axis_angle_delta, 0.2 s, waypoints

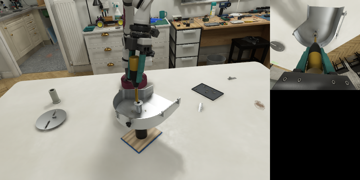R 453 26 306, 20 -20 -96, 76 65 2, 36. Camera 993 50 613, -83 -4 -56, 1 100 -9

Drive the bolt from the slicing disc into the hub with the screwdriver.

position: 0.0 -0.1 -1.4; rotation: 0.21 0.91 -0.36 0.9; gripper: 2.6
